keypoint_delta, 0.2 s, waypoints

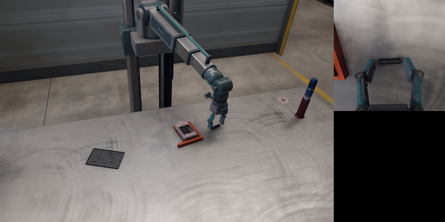R 257 863 1003, 0 100 1, 86 -1 51, 62. Base. Camera 888, 1 62 79, 100 -1 0

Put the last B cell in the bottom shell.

R500500500507500505492500496 B500500500
